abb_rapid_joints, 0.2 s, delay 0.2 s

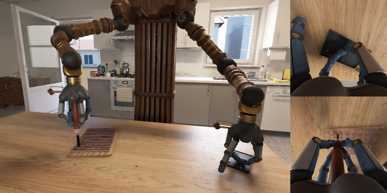R joints 39 74 -110 82 77 -69 -100, 725 -223 136, 0 1 -100, -84 54 1, 22, tips 0 -25 177, 20 -1 178, 1 17 178, -21 1 177. L joints 64 43 -80 67 46 -77 47, 673 495 6, 4 -5 -100, -72 -69 0, 0, tips 0 7 162, 126 0 171, 0 -8 162, -141 0 161. Torso joints 496. Base. Camera 1362 241 408, -96 -21 -20, -22 98 1
T_ROB_R: MoveAbsJ [39.4,74.3,-109.6,81.7,76.9,-68.5,-99.7], vmax, fine, tool0;
T_ROB_R: g_MoveTo 22.0;
T_ROB_R: Set_thumb [0.0,-24.7,177.4];
T_ROB_R: Set_index [19.6,-0.9,178.3];
T_ROB_R: Set_middle [1.1,16.9,177.8];
T_ROB_R: Set_ring [-21.0,1.3,177.4];
T_ROB_L: MoveAbsJ [63.9,43.3,-80.4,67.2,45.8,-77.0,46.9], vmax, fine, tool0;
T_ROB_L: g_MoveTo 0.0;
T_ROB_L: Set_thumb [0.0,7.1,162.3];
T_ROB_L: Set_index [126.0,0.0,171.3];
T_ROB_L: Set_middle [-0.2,-7.8,162.3];
T_ROB_L: Set_ring [-140.9,-0.3,161.5];
Set_torso [496.0];
Set_base [0.0,0.0,0.0];

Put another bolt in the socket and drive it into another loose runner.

T_ROB_R: MoveAbsJ [39.2,73.8,-109.7,81.1,76.6,-68.3,-99.9], vmax, fine, tool0;
T_ROB_R: g_MoveTo 6.7;
T_ROB_R: Set_thumb [0.0,3.2,159.8];
T_ROB_R: Set_index [-22.4,-0.8,146.3];
T_ROB_R: Set_middle [2.8,-21.1,148.8];
T_ROB_R: Set_ring [18.0,-3.6,147.4];
T_ROB_L: MoveAbsJ [64.2,43.2,-80.1,67.6,46.2,-76.8,46.5], vmax, fine, tool0;
T_ROB_L: Set_thumb [0.0,5.4,160.9];
T_ROB_L: Set_index [126.1,0.0,171.2];
T_ROB_L: Set_middle [-0.2,-4.4,159.9];
T_ROB_L: Set_ring [-133.8,-0.3,166.6];
